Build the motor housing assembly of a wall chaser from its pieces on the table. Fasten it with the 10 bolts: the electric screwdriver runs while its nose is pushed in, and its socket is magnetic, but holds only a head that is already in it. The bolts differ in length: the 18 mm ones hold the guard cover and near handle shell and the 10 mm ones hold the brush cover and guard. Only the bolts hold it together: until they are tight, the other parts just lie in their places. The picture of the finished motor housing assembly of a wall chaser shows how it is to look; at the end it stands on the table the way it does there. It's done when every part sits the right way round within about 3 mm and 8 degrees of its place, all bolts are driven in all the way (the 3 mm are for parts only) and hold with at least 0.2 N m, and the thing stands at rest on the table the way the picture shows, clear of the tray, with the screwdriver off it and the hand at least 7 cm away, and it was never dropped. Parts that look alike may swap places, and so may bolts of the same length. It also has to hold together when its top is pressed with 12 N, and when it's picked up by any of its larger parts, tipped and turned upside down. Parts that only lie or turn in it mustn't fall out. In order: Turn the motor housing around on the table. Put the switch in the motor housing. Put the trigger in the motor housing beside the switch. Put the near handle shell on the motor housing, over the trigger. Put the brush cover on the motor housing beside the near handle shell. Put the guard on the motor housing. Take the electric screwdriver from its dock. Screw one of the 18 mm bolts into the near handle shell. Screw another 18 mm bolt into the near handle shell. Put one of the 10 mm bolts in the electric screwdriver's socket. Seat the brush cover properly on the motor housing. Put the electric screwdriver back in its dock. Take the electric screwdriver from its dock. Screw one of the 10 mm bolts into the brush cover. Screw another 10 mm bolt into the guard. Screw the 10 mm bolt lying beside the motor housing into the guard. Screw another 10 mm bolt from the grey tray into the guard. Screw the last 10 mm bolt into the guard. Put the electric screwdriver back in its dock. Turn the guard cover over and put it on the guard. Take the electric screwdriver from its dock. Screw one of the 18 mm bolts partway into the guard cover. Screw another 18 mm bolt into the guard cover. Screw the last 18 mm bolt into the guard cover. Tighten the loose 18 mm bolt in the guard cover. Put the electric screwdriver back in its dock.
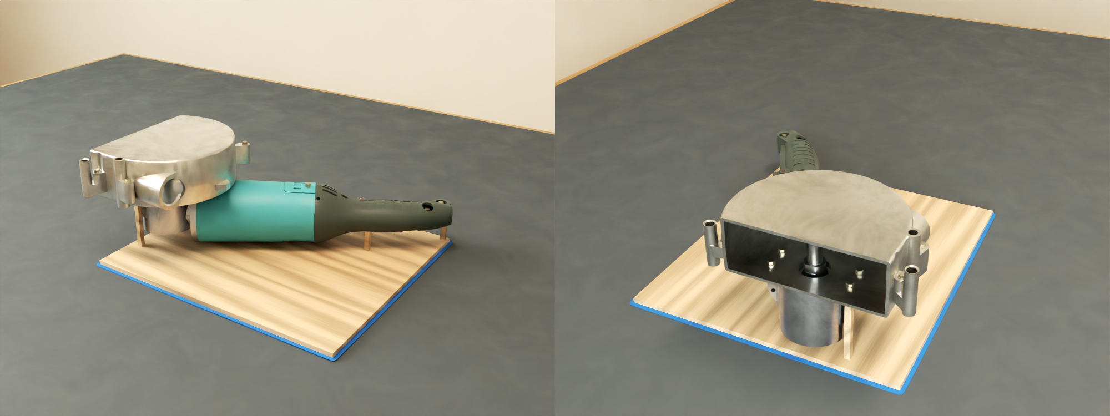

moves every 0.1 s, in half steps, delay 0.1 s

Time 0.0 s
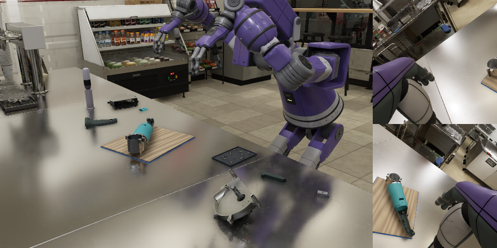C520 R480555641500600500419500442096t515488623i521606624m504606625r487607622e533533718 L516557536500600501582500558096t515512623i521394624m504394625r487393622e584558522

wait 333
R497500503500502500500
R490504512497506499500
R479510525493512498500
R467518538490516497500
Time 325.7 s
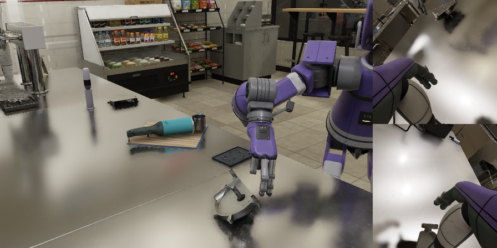C520 R544610446493599508498508400096t515489624i524604625m506605625r490540566e552592532 L665613409499600491600501503080t515501624i524406626m507405625r490460566e742584459

R468540505
R494534502500498500500
R500516500
hold
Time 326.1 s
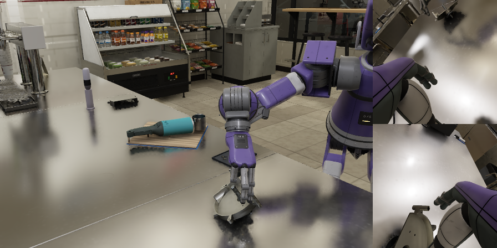C520 R534616448494600508505508400096t515489624i524604625m506605625r490540566e551592534 L665613409499600491600501503080t515501624i524406626m507405625r490460566e742584459

hold
hold
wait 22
R499512503
R497530503
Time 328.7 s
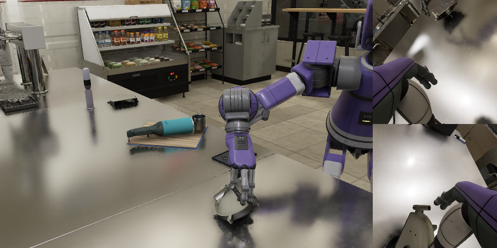C520 R534617447494600508505508400096t515489624i524604625m506605625r490540566e551593534 L665613409499600491600501503080t515501624i524406626m507405625r490460566e742584459

R495544504
R496552506500502500500
R498546505
R499530504
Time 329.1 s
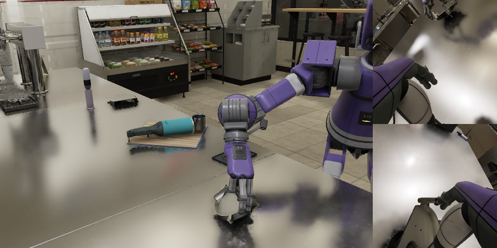C520 R534625448494599508504508400096t515489624i524604625m506605625r490540566e552596536 L665613409499600491600501503080t515501624i524406626m507405625r490460566e742584459

R499516504
R501508502
R503506501
R502506499
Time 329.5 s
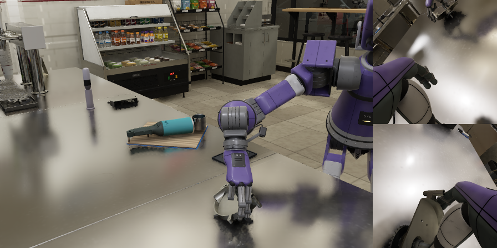C520 R533630449494600508504508400096t515489624i523604625m506605625r490540566e552599538 L665613409499600491600501503080t515501624i524406626m507405625r490460566e742584459

R500504500
hold
hold
Ri501500500
hold
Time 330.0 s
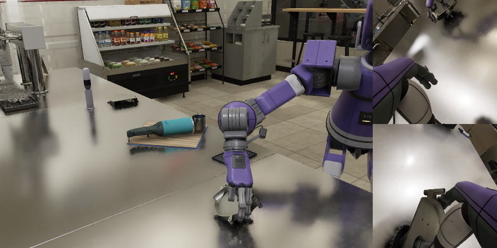C520 R534630449494600508504508400096t515489624i524604625m506605625r490540566e552599538 L665613409499600491600501503080t515501624i524406626m507405625r490460566e742584459

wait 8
Ri499500500
hold
hold
hold
hold
hold
Ri501500500
hold
hold
hold
hold
Ri500499500
hold
hold
Ri500503499
R501502502502496499500i500505499
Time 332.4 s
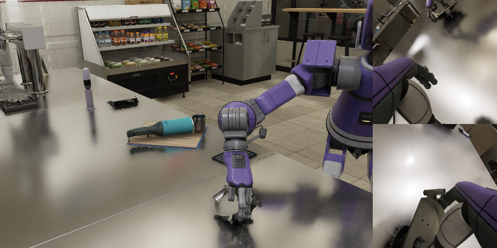C520 R534630449494600508504508400096t515490624i524600626m506605625r490540566e552599538 L665613409499600491600501503080t515501624i524406626m507405625r490460566e742584459

R503504501502494499500i501506498
R503502501
hold
hold
